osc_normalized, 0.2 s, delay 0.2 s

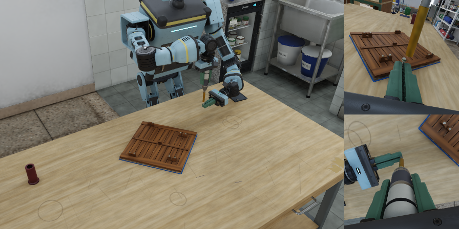R 445 -72 279, 0 0 -100, 2 -100 0, 31. L 451 -62 128, 5 -99 -15, -100 -5 0, 2. Base. Camera 1628 -1096 1143, -67 47 -57, 56 83 3

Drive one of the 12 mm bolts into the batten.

[0.014, 0.003, -0.021, 0.000, 0.000, 0.000, 0.97, 0.000, 0.000, 0.000, 0.000, 0.000, 0.000, 1.00, 0.000, 0.000, 0.000]
